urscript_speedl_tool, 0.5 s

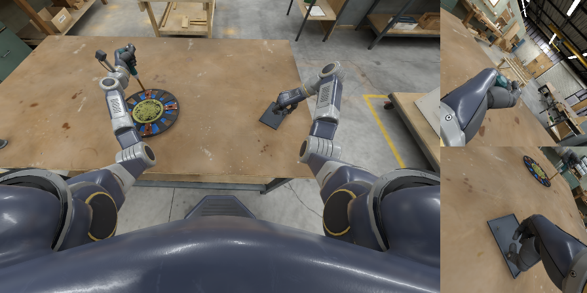R 291 567 453, 0 100 0, -100 0 2, 1, tips 17 35 106, 18 59 108, 6 43 74, -10 40 66, -21 39 59. L -363 393 672, 63 5 77, 77 5 -63, 0, tips 34 -65 101, 20 -41 65, 6 -39 66, -9 -34 62, -22 -33 59. Base. Head 0 64. Camera 1351, 0 90 44, 100 0 0

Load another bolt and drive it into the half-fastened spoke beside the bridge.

speedl(in_tool([0.000, 0.000, 0.000, 0.00, 0.00, 0.00]), a=5) # right
rq_move(253) # right
set_thumb([0.000, 0.000, 0.000]) # right
set_index([0.000, 0.000, 0.000]) # right
set_middle([0.000, 0.000, 0.000]) # right
set_ring([0.000, 0.000, 0.000]) # right
set_little([0.000, 0.000, 0.000]) # right
speedl(in_tool([0.000, 0.000, 0.000, 0.00, 0.00, 0.00]), a=5) # left
rq_move(255) # left
set_thumb([0.000, 0.002, 0.002]) # left
set_index([0.000, 0.000, 0.000]) # left
set_middle([0.000, 0.000, 0.000]) # left
set_ring([0.000, 0.000, 0.000]) # left
set_little([0.000, 0.000, 0.000]) # left
set_base([0.000, 0.000, 0.000])
set_head([0.00, 0.00])
